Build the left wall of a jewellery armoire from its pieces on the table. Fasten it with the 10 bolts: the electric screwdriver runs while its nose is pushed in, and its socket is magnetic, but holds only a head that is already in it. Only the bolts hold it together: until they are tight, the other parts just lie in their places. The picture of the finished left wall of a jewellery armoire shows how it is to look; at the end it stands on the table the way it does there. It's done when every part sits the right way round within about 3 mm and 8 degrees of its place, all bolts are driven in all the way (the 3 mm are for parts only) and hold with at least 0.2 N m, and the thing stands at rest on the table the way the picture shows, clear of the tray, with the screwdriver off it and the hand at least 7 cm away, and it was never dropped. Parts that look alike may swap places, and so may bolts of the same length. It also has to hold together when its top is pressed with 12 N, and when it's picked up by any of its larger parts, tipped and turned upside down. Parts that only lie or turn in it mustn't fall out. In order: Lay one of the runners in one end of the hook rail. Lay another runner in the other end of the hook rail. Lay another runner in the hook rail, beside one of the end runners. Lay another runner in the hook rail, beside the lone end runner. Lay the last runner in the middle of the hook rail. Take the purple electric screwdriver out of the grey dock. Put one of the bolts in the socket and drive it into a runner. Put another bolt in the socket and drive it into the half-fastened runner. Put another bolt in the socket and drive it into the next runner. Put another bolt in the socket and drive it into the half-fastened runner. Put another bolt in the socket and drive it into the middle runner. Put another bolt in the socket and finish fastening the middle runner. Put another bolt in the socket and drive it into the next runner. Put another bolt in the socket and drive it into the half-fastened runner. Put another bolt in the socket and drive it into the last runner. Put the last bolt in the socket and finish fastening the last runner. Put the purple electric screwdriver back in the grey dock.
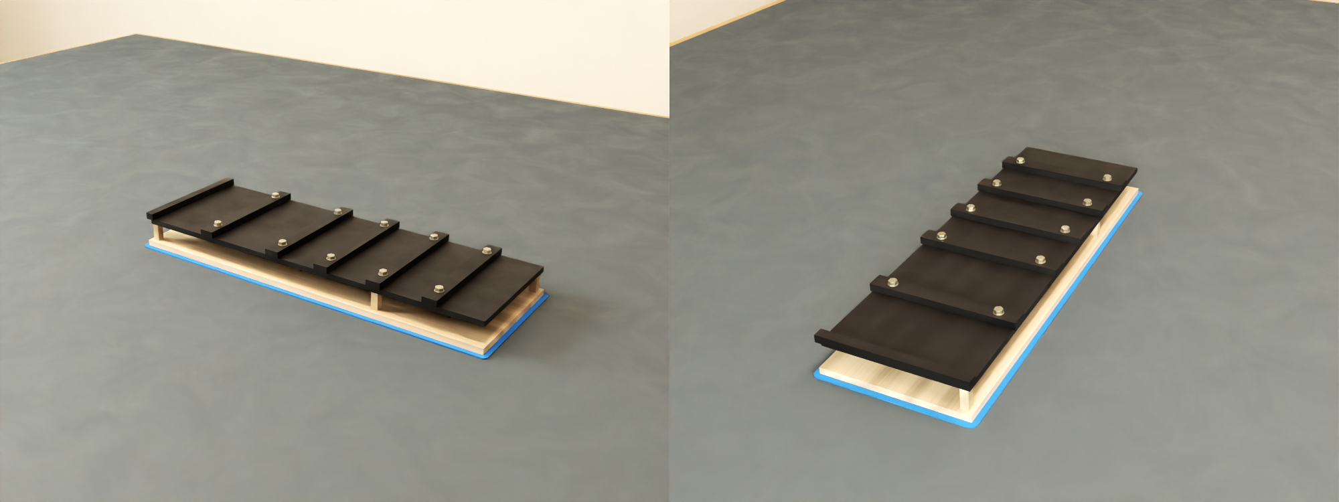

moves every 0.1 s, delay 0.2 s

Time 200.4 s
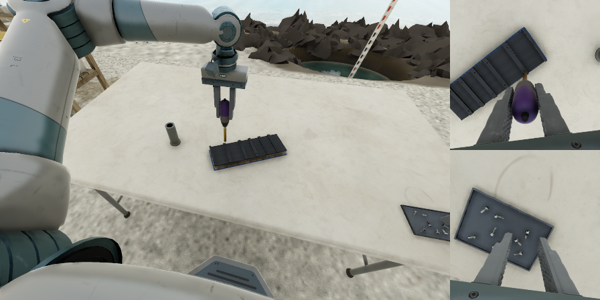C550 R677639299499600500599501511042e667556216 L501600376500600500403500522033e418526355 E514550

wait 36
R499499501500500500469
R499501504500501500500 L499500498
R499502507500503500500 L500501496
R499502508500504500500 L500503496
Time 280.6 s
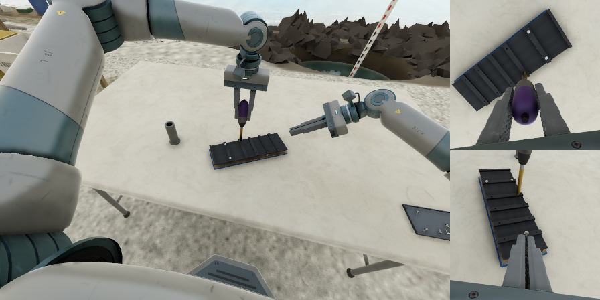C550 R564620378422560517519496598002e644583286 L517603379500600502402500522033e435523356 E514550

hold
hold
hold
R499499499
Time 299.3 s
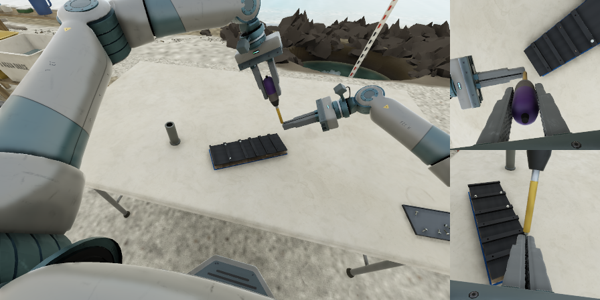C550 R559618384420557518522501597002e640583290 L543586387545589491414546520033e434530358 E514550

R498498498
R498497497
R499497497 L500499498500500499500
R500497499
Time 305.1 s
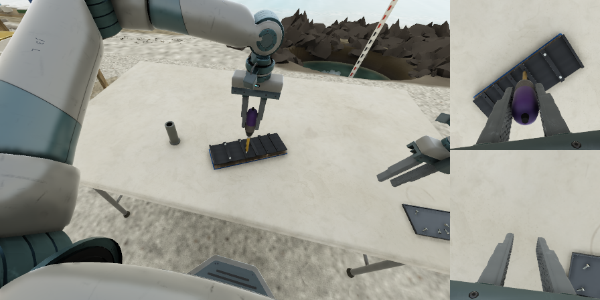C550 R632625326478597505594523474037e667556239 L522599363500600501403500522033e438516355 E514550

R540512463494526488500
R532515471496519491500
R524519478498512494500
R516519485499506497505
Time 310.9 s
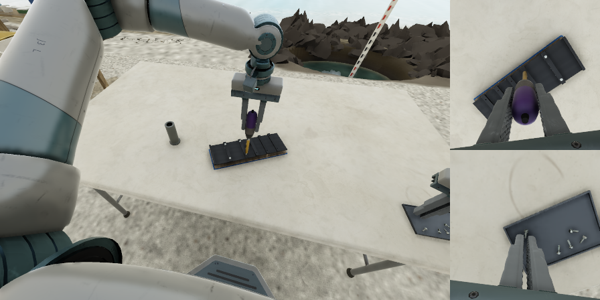C550 R656639305500600500573500432007e668556222 L522601362500600501403500522033e438516355 E514550

R498505499 L498502499
R499504499 L498503499
L499503498
R500501499 L499502498
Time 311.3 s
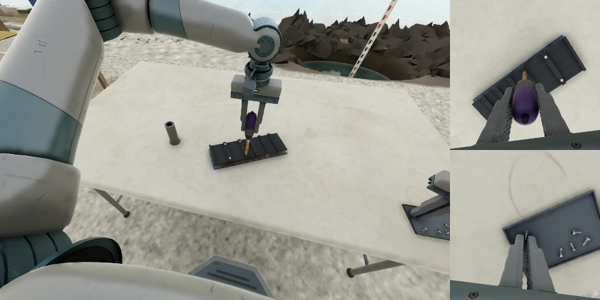C550 R656642305500600500573500432007e668557222 L522602362500600501403500522033e438517355 E514550

R499500499500500500494 L500501498
L500501499
L501501500
L501501501
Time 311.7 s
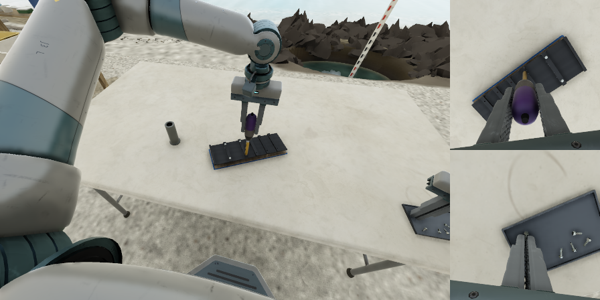C550 R656643305500600500573500432002e668557222 L522603361500600502403500522033e438518355 E514550

L501500501
L499500501
L498500501
L497500500
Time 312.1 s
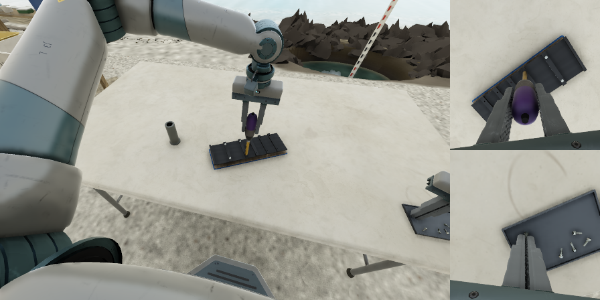C550 R656643305500600500573500432002e668557222 L522603362499600501403499522033e440518356 E514550

L496500499
hold
L497500498
L499500498
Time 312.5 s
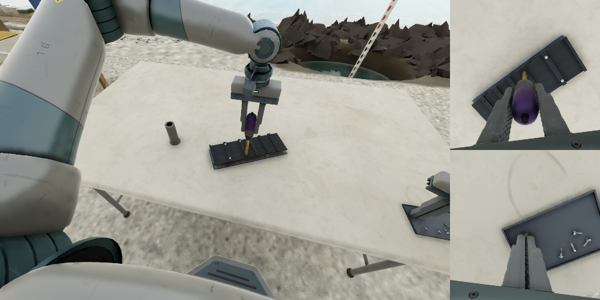C550 R656643305500600500573500432002e668557222 L522603362500600501403500522033e438518356 E514550

L499501498
L499501499
L499502500
hold
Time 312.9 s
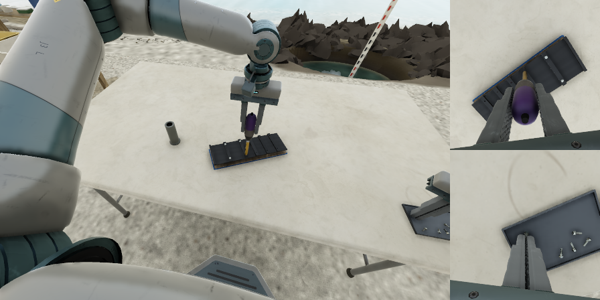C550 R656643305500600500573500432002e668557222 L522603361500600502403500522033e438518355 E514550

hold
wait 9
R499495499 L499502500
R499488499 L499504499
R496476501500498501500 L500505499
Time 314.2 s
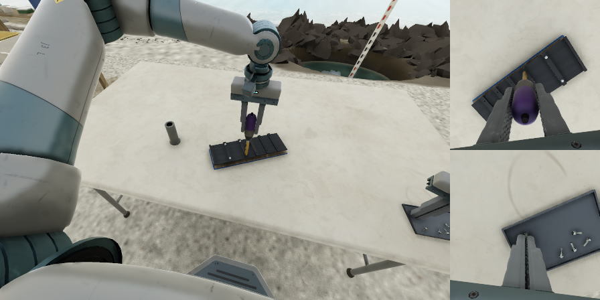C550 R656643305500600500573500432002e668557223 L522603362500600501403500522033e438518356 E514550

R492465504500495502500 L499505499
R481462514502489505500
R468467525503482508500e500495522 L499504499
R458477535504475510500
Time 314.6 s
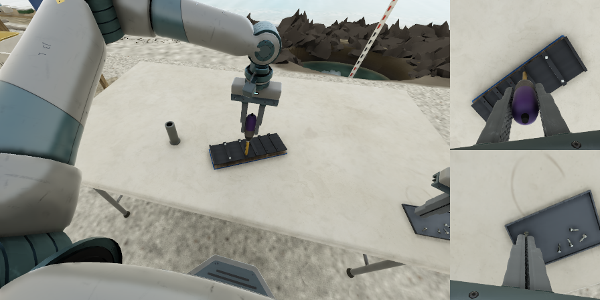C550 R655637305499600500575501433002e668556222 L522604362500600501403500522033e439518356 E514550

R453487540506472512500 L499504499
R451494540507470512500 L499505500
R451494539509470513500e497504535
R450494539510470512500
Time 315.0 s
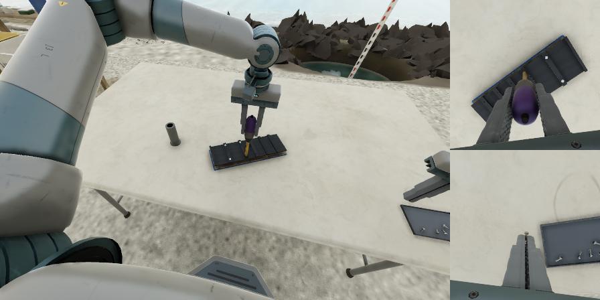C550 R645629314490599502587510451002e668557231 L522606362500600502403500522033e439519356 E514550

R451493541512471512500
R449493542513472512500 L499503500
R449492541514472511500
R448494539515472511500e491510536
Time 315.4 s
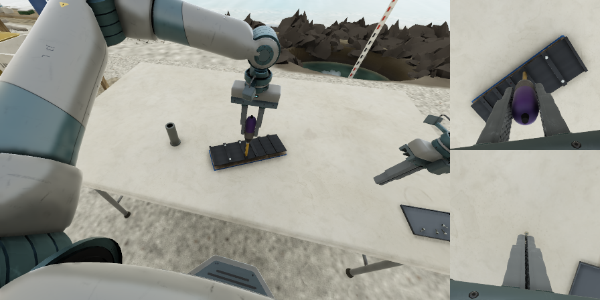C550 R628628327474596505595527487002e666559243 L522606362500600501403500522033e439520356 E514550

R448495539517473511500 L499504500
R449496538518474511500
R451495538519474510500
R452494537520475510500 L500503500
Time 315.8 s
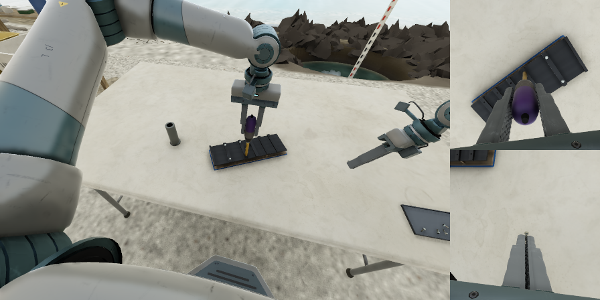C550 R610625342458590508589539525002e663562256 L522606362500600501402500522033e439520356 E514550

R453494537521475510500
R453494538522476510500
R452495540523477509500
R452494539523479509500
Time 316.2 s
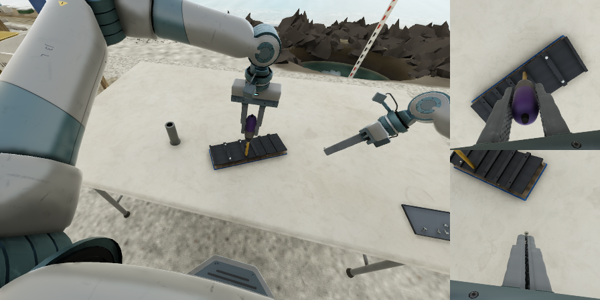C550 R593623355444582512570540559002e658567267 L522605362500600501402500522033e439519356 E514550

R453493537523480508500e476521533
R457493533522482507500 L499503500
R460493530521485506500
R466496524518488506500
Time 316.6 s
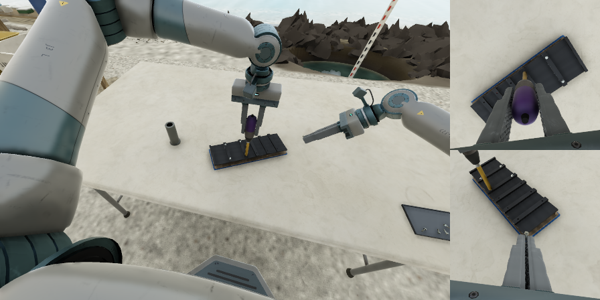C550 R577622368431571515546527585002e651575279 L522605362500600501402499522033e439519356 E514550

R472496519515491505500 L498503500
R481498514511493503500
R488498510507496502500
R493499505504498501500 L499503499
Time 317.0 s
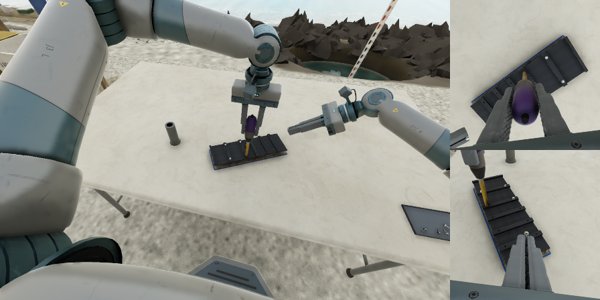C550 R564620378423561517528508596002e644582287 L522605362500600501402500522033e439519356 E514550

hold
L499503500
L499503500
hold
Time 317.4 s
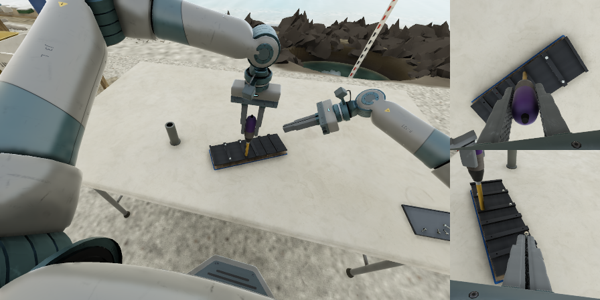C550 R559620382420557518523500597002e641584289 L522606361500600501403500522033e439520356 E514550

hold
hold
hold
hold
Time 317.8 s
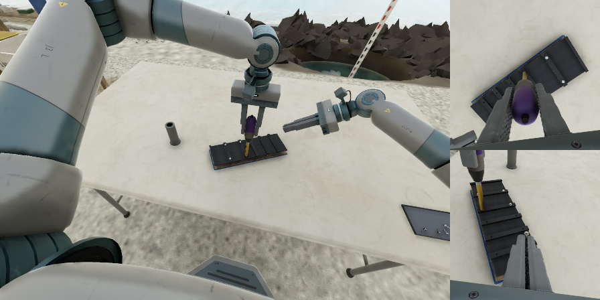C550 R559620382420557518523500597002e641584289 L522606362500600501403500522033e439520356 E514550

hold
R499499500
hold
hold
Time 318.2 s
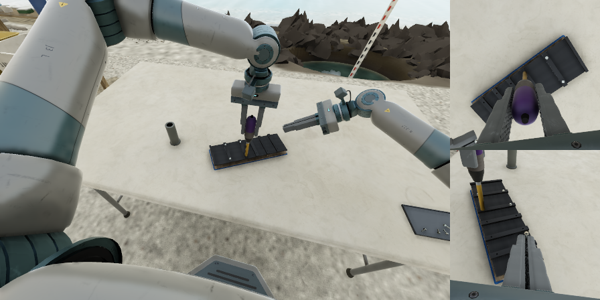C550 R559620382420557518523500597002e641584289 L522606362500600501402500522033e439520356 E514550

hold
hold
hold
hold
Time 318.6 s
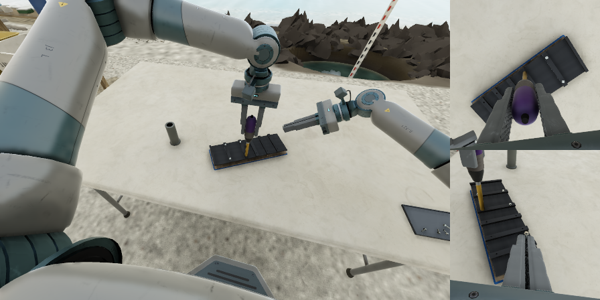C550 R559620382420557518523500597002e641584289 L522606362500600501403500522033e439520356 E514550

hold
L497501500500500498500
L494499500500500495500
L488499501498500490500
L482500503497500486500
L478501504496500482500
L477501505496500481500e435527492
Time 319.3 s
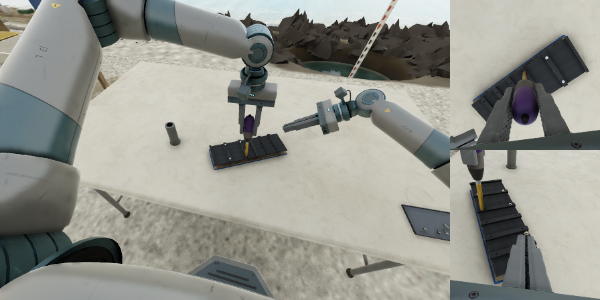C550 R559620382420557518523500597002e641584289 L520605362505600500403505522033e433521356 E514550

L477503505496500481500
L479502505496500483500
L485496503497500488500
L493486502
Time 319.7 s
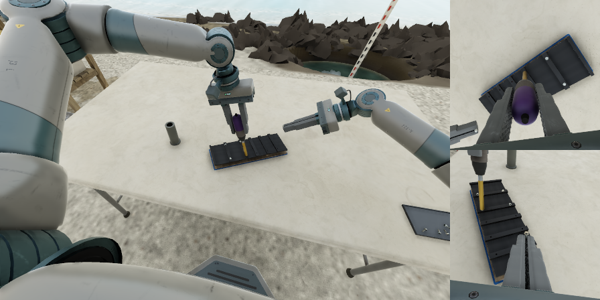C550 R560619382420557518523500597002e642584289 L514606363528596495407528522033e411529353 E514550

L501472502e499489498
L508462506500500499500
L518460514
L527465523499500497500e527488508
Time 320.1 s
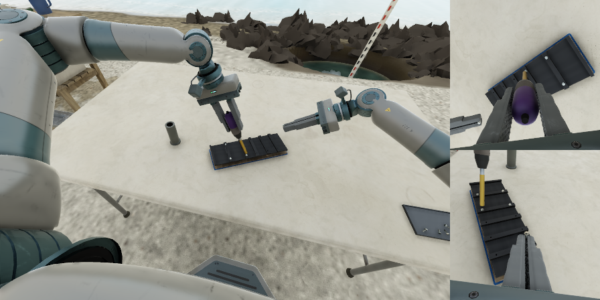C550 R560619382420557518523500597002e642583288 L510603364538592493410539521033e402533350 E514550

L535469530
L539471533500500496500
L542472533500500496500
L543473532500499496500
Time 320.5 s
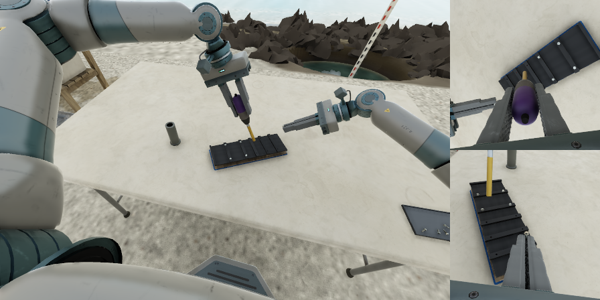C550 R560620382420557518523500597002e642584289 L518591371540591491411541520033e410528352 E514550

L541479529500499496500
L539486525e542501507
L531500516501500497500
L523511508
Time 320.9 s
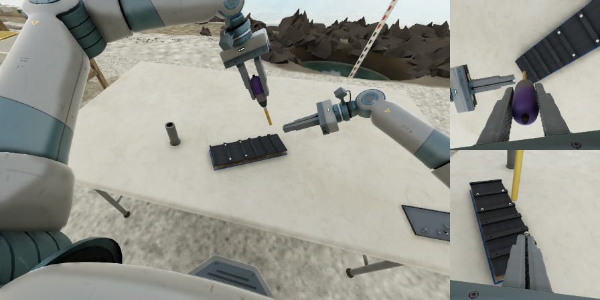C550 R559620382420557518523500597002e641584288 L533582383543590490413544520033e425527356 E514550

L513515502
L506512499
L502505498
L500502498
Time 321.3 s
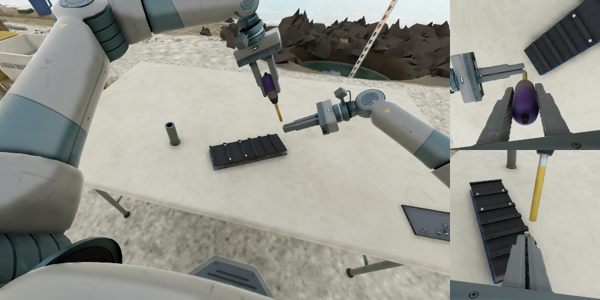C550 R559620382420557518523500597002e641584288 L542585387545589491414546520033e434529358 E514550

hold
hold
hold
hold
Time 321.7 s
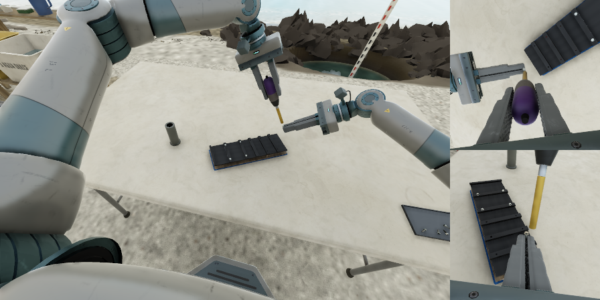C550 R559620382420557518523500597002e641584288 L543586387546589491414546520033e434530358 E514550

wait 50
R499499500500499500505
R499498502
R498497504
R497496504
R497496502
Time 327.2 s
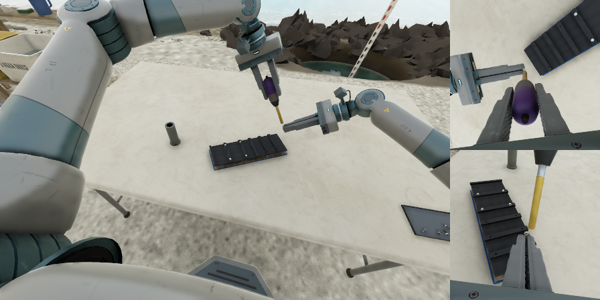C550 R559620382420557518522500598002e641584289 L543586387545589491414546520033e434530358 E514550

R497496500
R498496500
hold
R498498501
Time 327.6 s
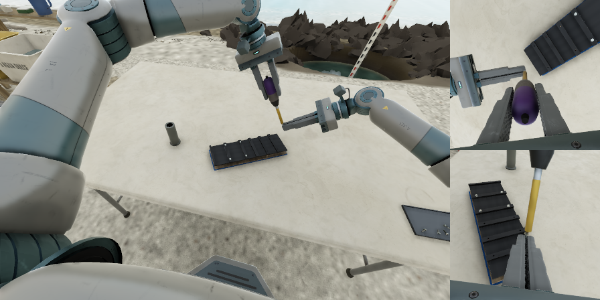C550 R559619383420557518522501598002e640583290 L543586387545589491414546520033e434530358 E514550

R498499500
R498498498
hold
R499497496
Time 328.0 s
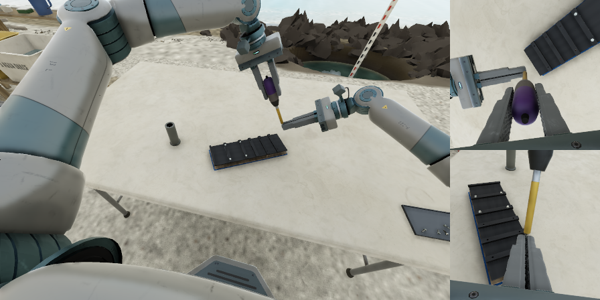C550 R558619384420557518522501598002e640583291 L543586387545589491414546520033e434530358 E514550

R500497498
hold
R500498501
R498498502
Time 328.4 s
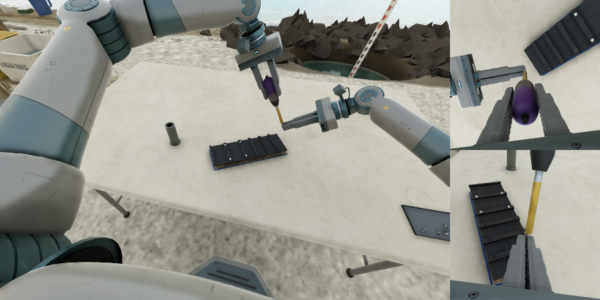C550 R558618383420557518522500598002e640583290 L543586387546589491414546520033e434530358 E514550

R497497501
R496495500
R495494500 L500499498499500499500
R494492500
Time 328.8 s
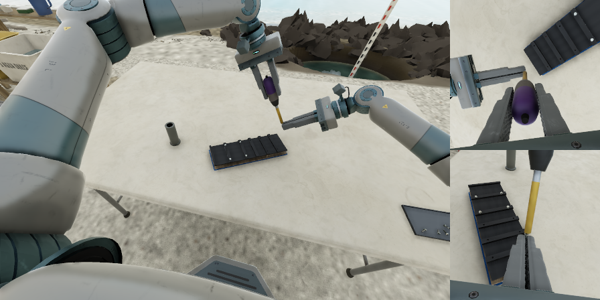C550 R558618384420557517522501598002e640583291 L543586388545589491414546520033e434530358 E514550

R494492500
R494492500500500500505
hold
R496494501
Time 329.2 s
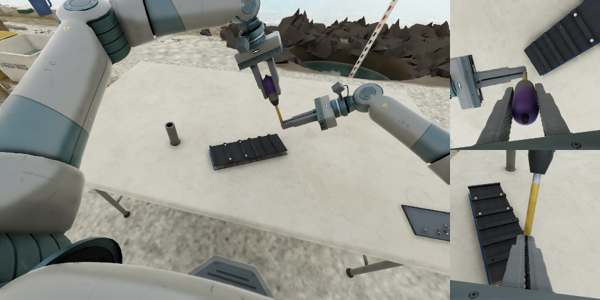C550 R557617384420558517522501598003e640582291 L542586387545589491414546520033e434530358 E514550

hold
R497496500
R498498499
R500500498
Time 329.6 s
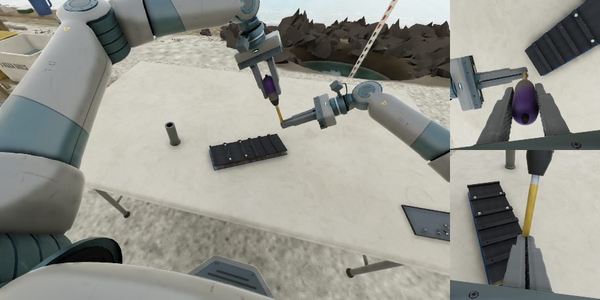C550 R557617384422560517522501598002e639581292 L542585387546588490414547520033e434530358 E514550

R501501498501500501500
R501500498
R500499499
hold
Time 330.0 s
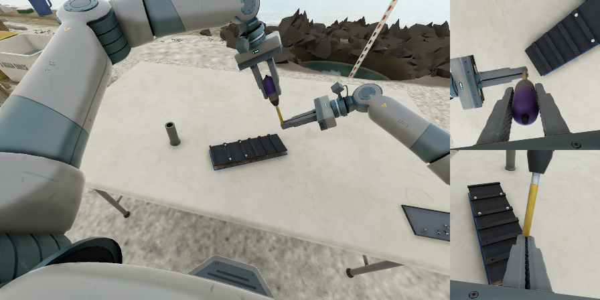C550 R557618384420558518522500598003e639582291 L543586387546588490414547520033e434530358 E514550

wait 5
R500499499
R501502499
R502504497
R503506495
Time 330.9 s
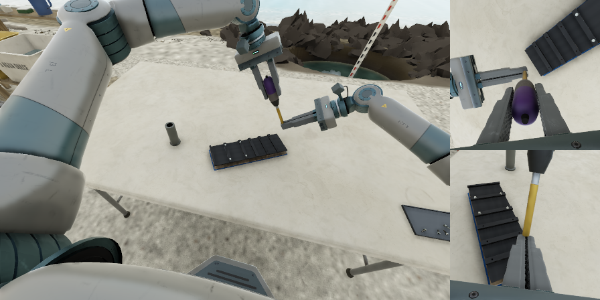C550 R558618384420558518522500598003e639583291 L543586387546588490414547520033e434531358 E514550

R503505494
R502504493
R500501494
hold
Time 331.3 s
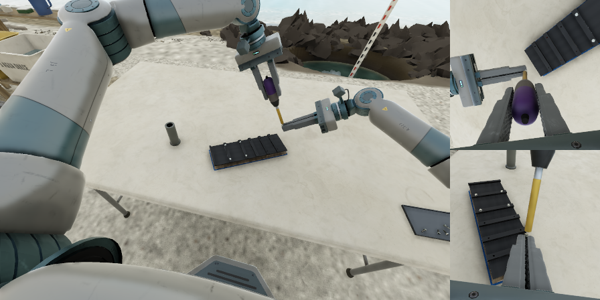C550 R559620383420557518522500598003e640584290 L543587387546588490414547520033e434531358 E514550

R499499498
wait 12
R499497500500500502500
R500495502501500504500
R499494503501500505500
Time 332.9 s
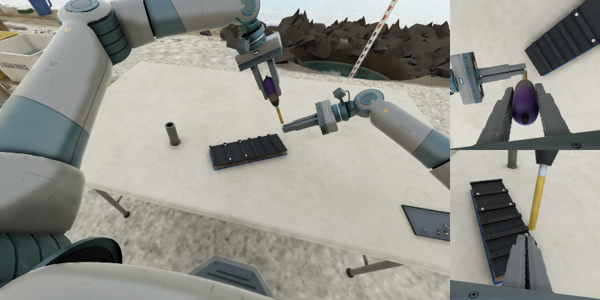C550 R559620382420558518522500598003e641584289 L543586387546588490414547520033e434531358 E514550

R498494502
R497494500501500502500
R497494500
hold
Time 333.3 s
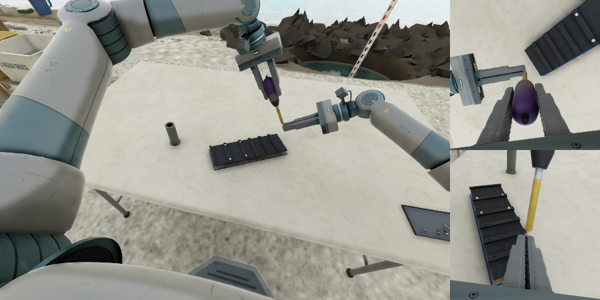C550 R559619383418554518522501598003e640585289 L543586387546588490414547520033e434531358 E514550

R499497501
R499498500
R498499498
R499499497
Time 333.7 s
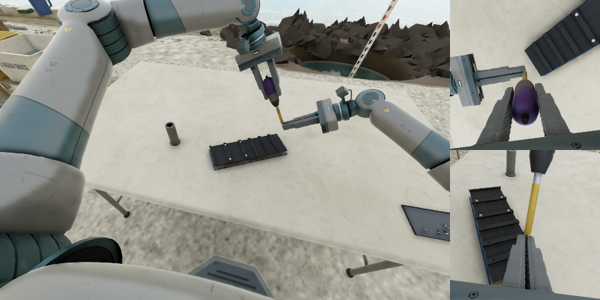C550 R558618383417553519522500598003e640585289 L543586387546588490414547520033e434531358 E514550

R500498496
R500497498
R500497500
hold
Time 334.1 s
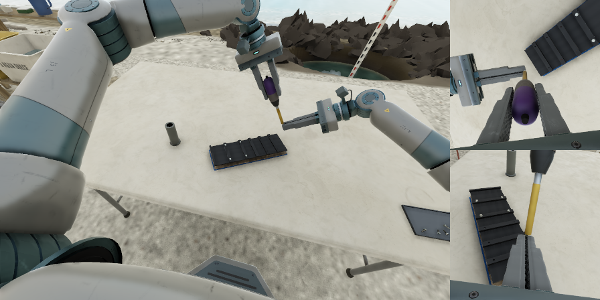C550 R558618383417553519522500598003e640585289 L543586387546588490414547520033e434531358 E514550

R498498502
R497497501
R496496500
R496495499
